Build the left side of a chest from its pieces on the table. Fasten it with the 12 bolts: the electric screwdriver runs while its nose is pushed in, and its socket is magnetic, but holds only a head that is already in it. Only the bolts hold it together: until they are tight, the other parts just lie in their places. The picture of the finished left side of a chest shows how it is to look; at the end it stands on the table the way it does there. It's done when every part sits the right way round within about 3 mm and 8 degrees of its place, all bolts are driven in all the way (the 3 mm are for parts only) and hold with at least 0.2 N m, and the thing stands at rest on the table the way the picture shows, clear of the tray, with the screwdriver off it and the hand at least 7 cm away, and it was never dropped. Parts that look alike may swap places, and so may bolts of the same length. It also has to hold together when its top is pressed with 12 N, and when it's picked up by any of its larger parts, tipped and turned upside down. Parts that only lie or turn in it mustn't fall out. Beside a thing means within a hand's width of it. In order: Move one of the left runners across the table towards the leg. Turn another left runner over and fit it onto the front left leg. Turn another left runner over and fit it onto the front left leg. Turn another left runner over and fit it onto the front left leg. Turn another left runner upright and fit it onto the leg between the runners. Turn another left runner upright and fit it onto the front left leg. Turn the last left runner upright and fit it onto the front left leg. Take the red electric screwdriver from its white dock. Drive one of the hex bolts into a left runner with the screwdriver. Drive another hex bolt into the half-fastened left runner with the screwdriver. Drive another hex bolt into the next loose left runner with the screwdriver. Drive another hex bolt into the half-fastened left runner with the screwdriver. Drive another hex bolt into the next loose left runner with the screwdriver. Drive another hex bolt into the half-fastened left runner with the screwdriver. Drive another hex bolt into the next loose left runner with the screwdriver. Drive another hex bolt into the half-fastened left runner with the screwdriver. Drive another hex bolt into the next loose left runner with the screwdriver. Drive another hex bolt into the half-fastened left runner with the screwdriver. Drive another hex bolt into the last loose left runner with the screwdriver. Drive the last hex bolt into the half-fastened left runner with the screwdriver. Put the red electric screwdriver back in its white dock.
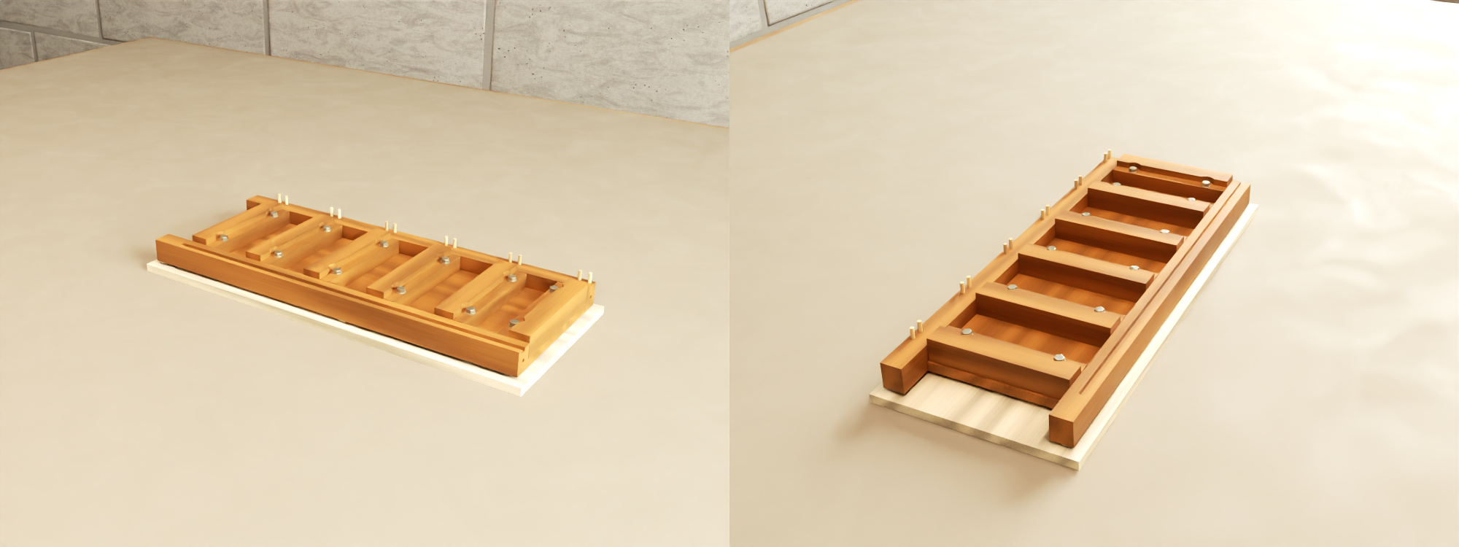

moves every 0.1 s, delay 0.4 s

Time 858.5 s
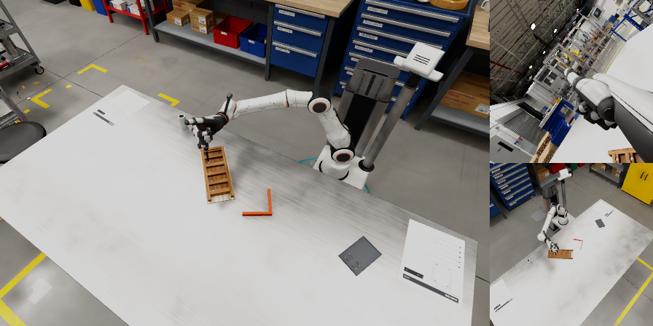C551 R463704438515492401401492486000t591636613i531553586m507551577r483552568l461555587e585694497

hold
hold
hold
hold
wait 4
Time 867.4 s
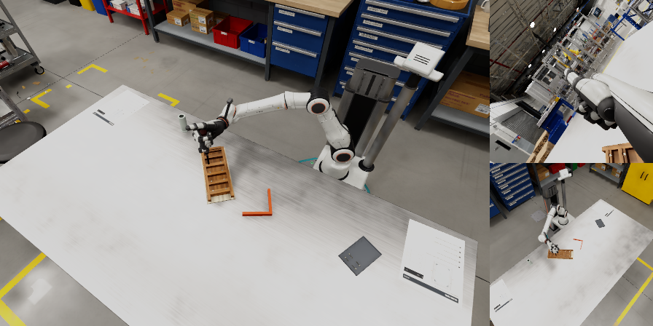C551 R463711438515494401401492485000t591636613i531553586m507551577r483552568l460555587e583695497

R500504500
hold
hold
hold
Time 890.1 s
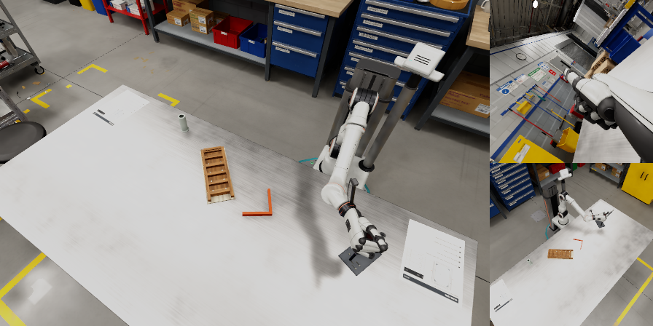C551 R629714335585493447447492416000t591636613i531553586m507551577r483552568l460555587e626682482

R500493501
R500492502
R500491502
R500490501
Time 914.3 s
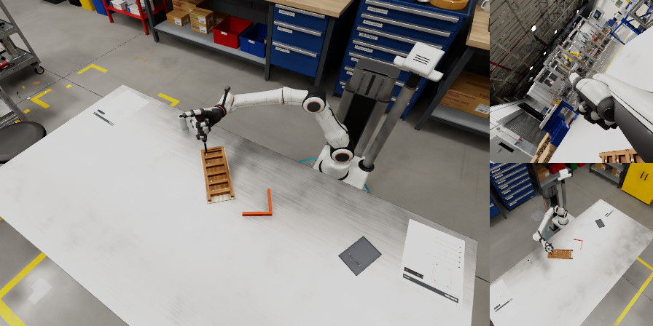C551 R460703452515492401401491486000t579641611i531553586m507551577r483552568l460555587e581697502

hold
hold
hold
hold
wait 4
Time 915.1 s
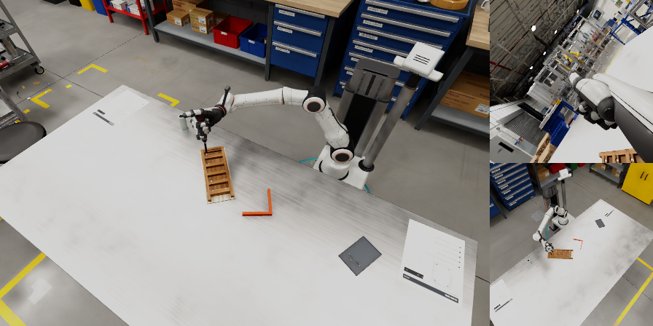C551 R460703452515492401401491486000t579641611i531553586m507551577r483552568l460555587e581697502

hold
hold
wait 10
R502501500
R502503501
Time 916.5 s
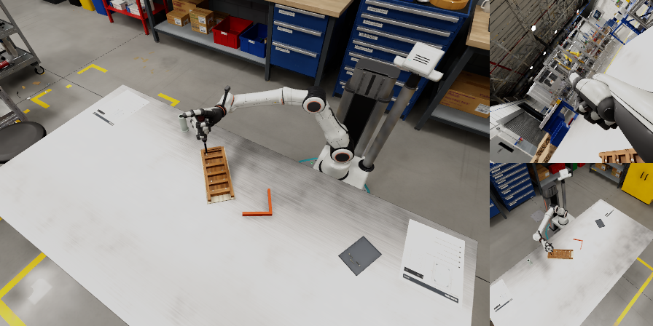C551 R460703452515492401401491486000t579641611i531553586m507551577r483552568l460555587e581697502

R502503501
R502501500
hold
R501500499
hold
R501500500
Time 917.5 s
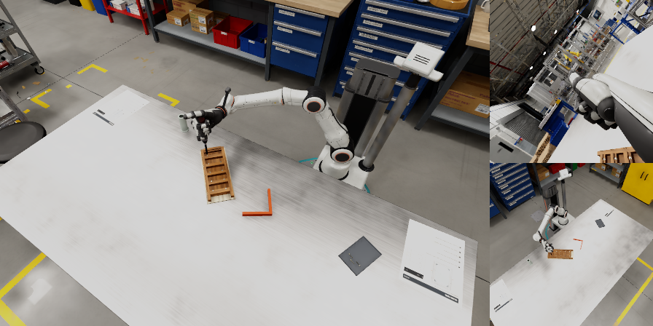C551 R460705452515492401401491486000t579641611i531553586m507551577r483552568l460555587e581697502

R502503500
R502503500
hold
hold
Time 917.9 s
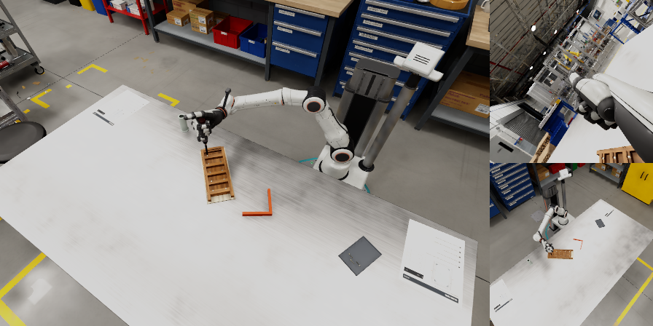C551 R460707452515492401401491486000t579641611i531553586m507551577r483552568l460555587e581697502

hold
hold
hold
hold
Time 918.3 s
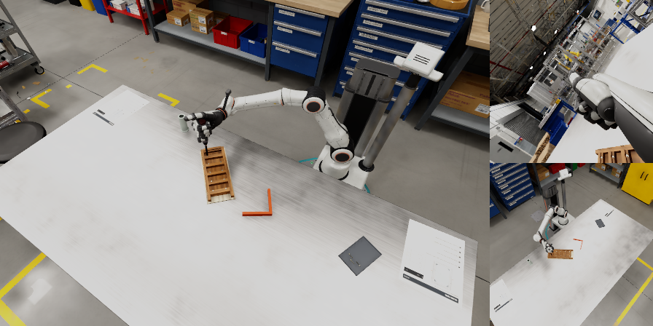C551 R461708452515492401401491486000t579641611i531553586m507551577r483553568l460555587e580697502

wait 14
R501501499
R501503499
R501504499
R501503499
R501503499
R501503499
R501503499
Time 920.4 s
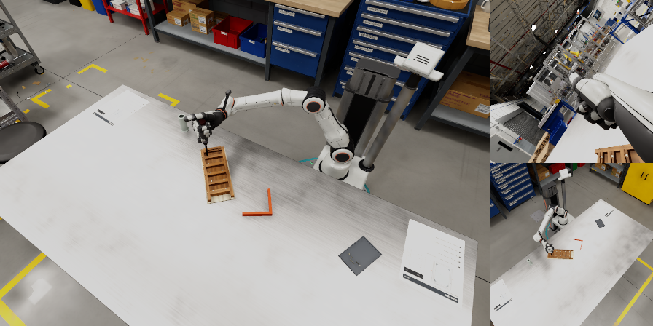C551 R461709452515493401401491486000t579641611i531553586m507551577r483553568l461555587e580697502

hold
R501503500
hold
hold
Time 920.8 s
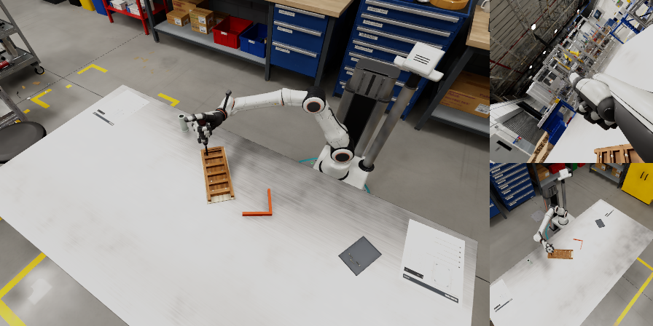C551 R461709451515493401401491485000t579641611i531553586m507551577r483553568l461555587e580697502

R500503500
hold
hold
R501503500
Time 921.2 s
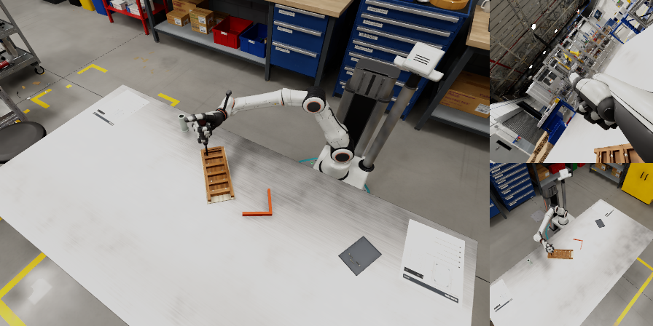C551 R461709451515494401402491485000t579641611i531553586m507551577r483553568l461555587e580697502

hold
hold
R500503500
hold
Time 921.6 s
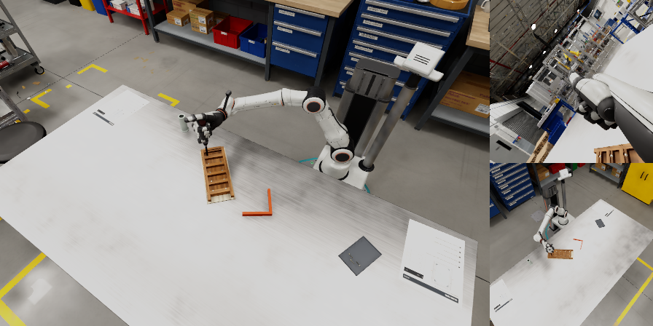C551 R461709451515494401401491485000t579641611i531553586m507551577r483553568l461555587e580697502

hold
R501503500
hold
R500503500
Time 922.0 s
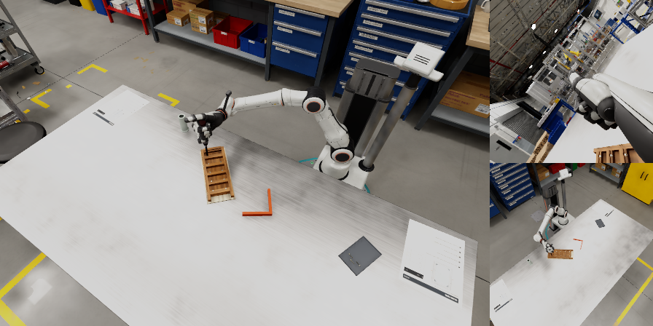C551 R461710451515494401402491485000t579641611i531553586m507551577r483553568l461555587e580697502

hold
hold
R501503500
hold
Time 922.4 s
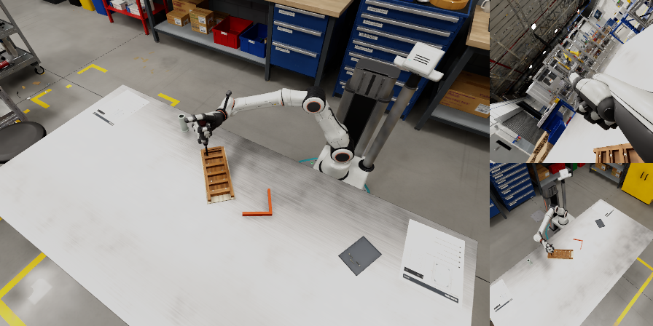C551 R461710451515494401402491485000t579641611i531553586m507551577r483553568l461555587e580697502

hold
R500503500
hold
hold
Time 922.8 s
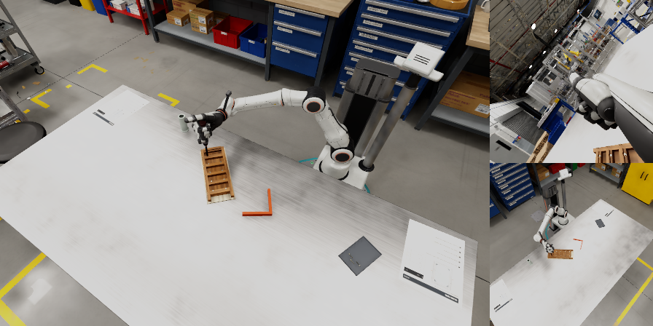C551 R461710451515494401401491485000t579641611i531553586m507551577r483553568l461555587e580697502

R501503500
hold
hold
R500503500
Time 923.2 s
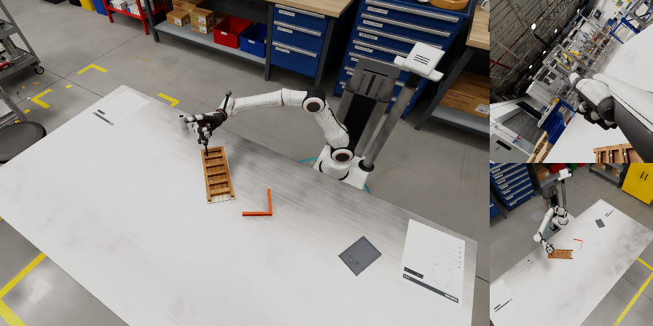C551 R461710451515494401401491485000t579641611i531553586m507551577r483553568l461555587e580697502

hold
R501503500
R501503500
hold
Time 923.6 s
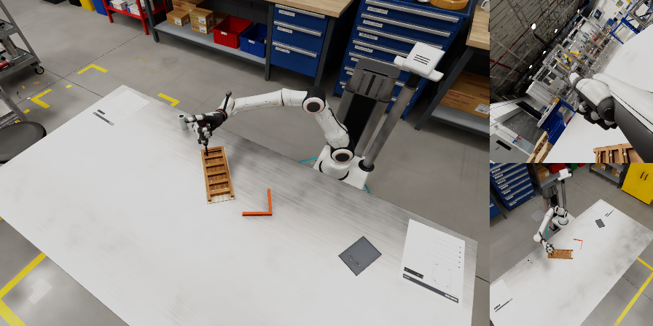C551 R461710451515494401402491485000t579641611i531553586m507551577r483553568l461555587e580697502

hold
R500503500
hold
R501503500
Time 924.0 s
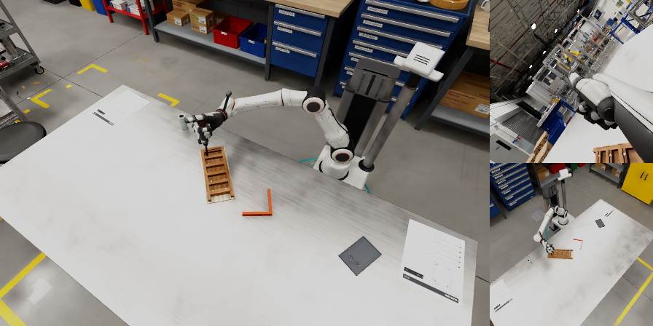C551 R461710451515494401402491485000t579641611i531553586m507551577r483553568l461555587e580697502

R501503500
hold
hold
hold
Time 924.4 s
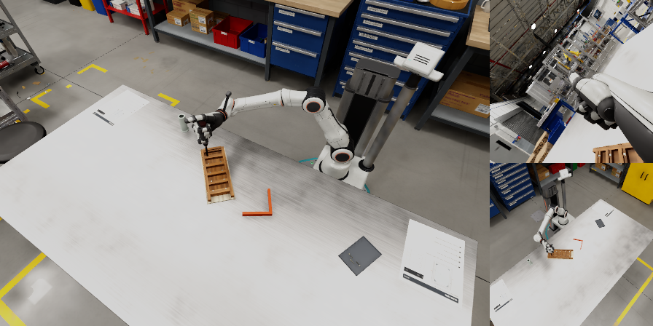C551 R461711451515494401401491485000t579641611i531553586m507551577r483553568l461555587e580698502

R500503500499500499500
hold
hold
hold
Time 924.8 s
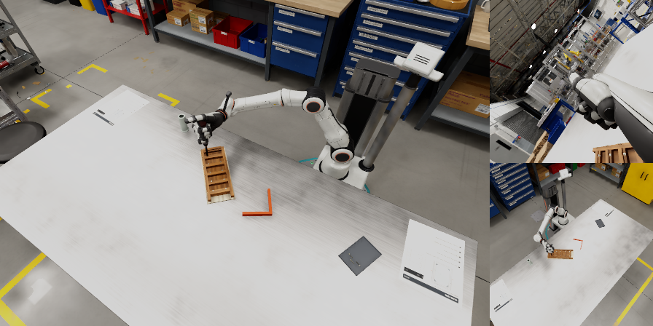C551 R461711451516494401402491485000t579641611i531553585m507551576r483553567l461555586e580698502

hold
hold
hold
hold
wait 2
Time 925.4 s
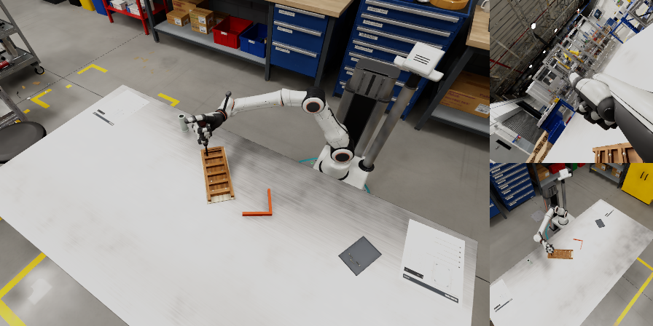C551 R461711451515494401402491485000t579641611i531553586m507551577r483553568l461555587e580698502

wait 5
R501502501
R499498505497500498500
R496494510495500497500
R493494518491500496500
R490494527487501494500
R488495531485502493500
R487497531485502493500
R487499531485502493500
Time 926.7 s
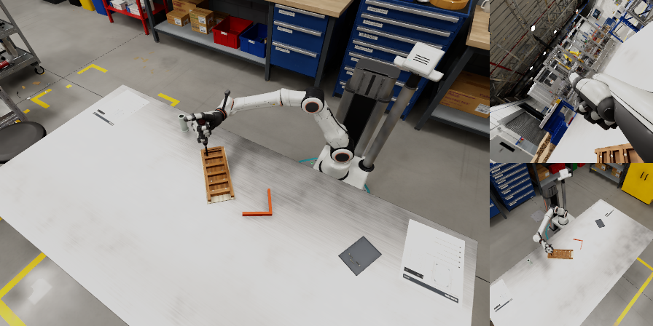C551 R459709454516489402401493485000t579641611i531553585m507551577r483553568l461555587e579698503

R487500530485503493500
R489502525488503494500
R492502519491503495500
R495500512494502497500
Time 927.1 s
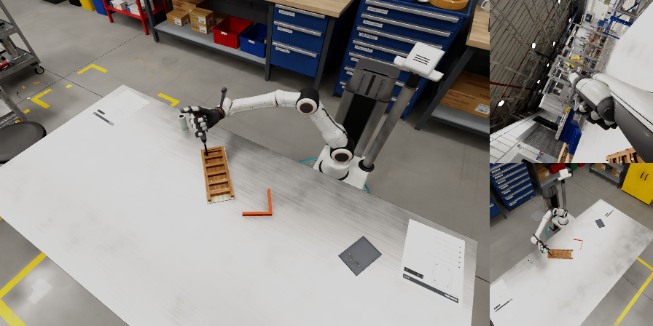C551 R454705467512466407401499488000t579641611i531553585m507551577r483553568l461555587e575702506

R498498506
R500496503500500500500l500501497
R501493502500500500500
R500490503
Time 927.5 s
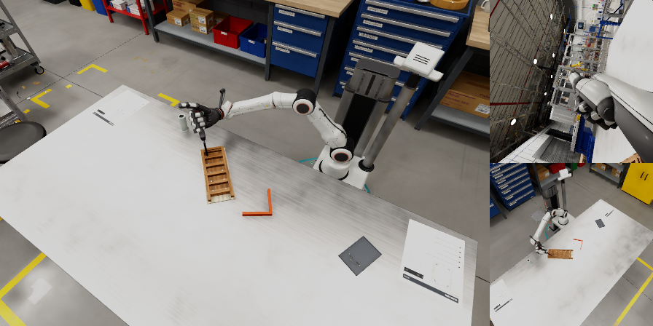C551 R449705478504449414401506492000t579641611i531553585m507551577r483553568l461555587e572705509

R499487504
R499487504
R499489504
R500492502
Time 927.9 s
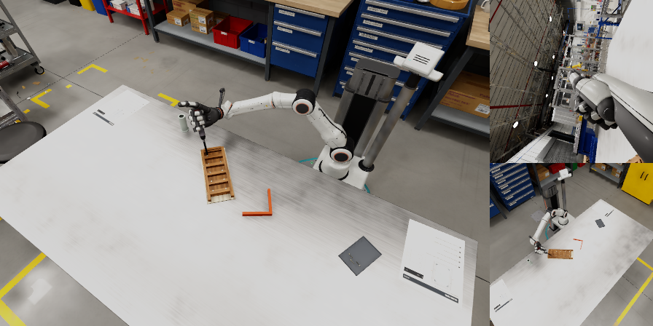C551 R448704480504448415401506491000t579641611i531553586m507551577r483553568l461554586e571706509

hold
R501498499500501500500
hold
R502498500
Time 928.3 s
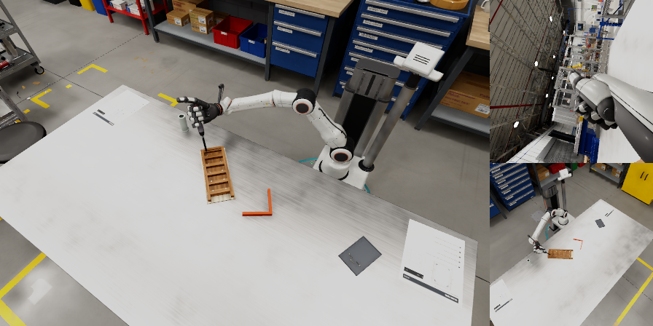C551 R447699482504448415401506491000t579641611i531553586m507551577r483553567l461554586e571706510

hold
hold
hold
hold
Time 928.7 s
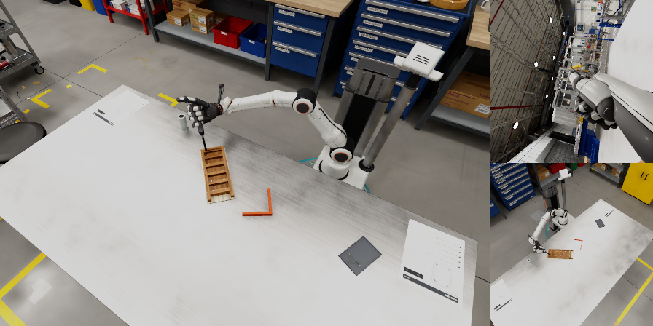C551 R447699482503448415400506492000t579641611i531553586m507551577r483553567l461554586e572705510

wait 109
R502496498502499501500
R505490495503499502500
R509486490506499504500
R513487482511499507500
R515491477515499508500
R516495475516498508500
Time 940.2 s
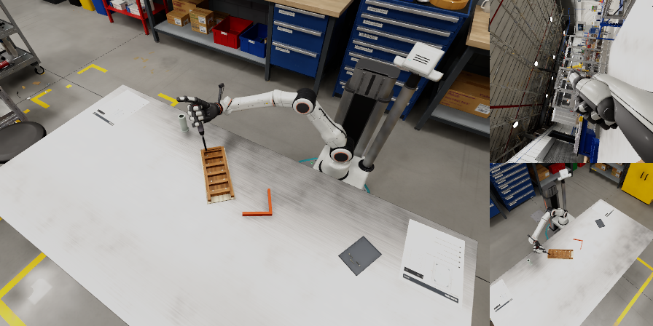C551 R447698481504449414401506492000t579641611i531553586m507551577r483553567l461554586e572705510

R517498475517497508500
R518502476517497508500
R518504477517497509500
R517507478517497509500
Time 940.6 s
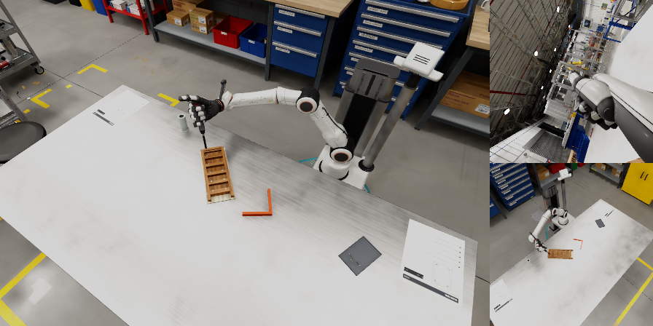C551 R453695473510464407400498490000t579641611i531553586m507551577r483553567l461554586e575702508

R517508479517496509500
R517511481517496508500
R518512481518496508500
R520513481518495508500
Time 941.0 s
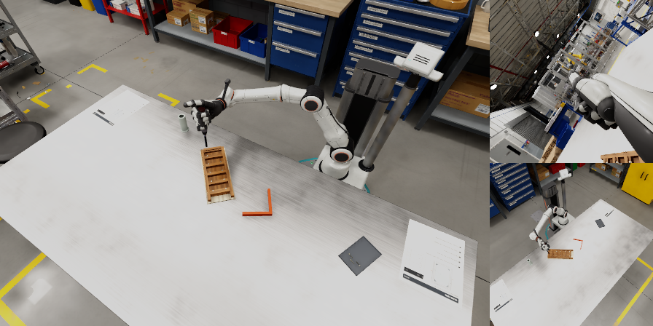C551 R461699461516489402402489485000t579641611i531553586m507551577r483553567l461554586e579699506

R525512479517494508500
R531509476514493506500
R537504473512493505500
R540502471510493504500
